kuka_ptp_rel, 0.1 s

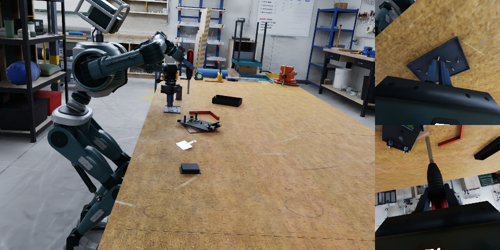R joints 110 26 -83 117 -119 87 -99, 486 -20 286, 78 14 -61, -17 98 0, 34. L joints 69 56 -73 122 -101 94 -159, 384 210 28, 2 -2 -100, 69 73 0, 8. Torso joints 259. Base. Camera 434 -1713 511, 3 95 -30, 100 -1 6

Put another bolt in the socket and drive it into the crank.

R: GRIP(0.1)
L: GRIP(17.7)
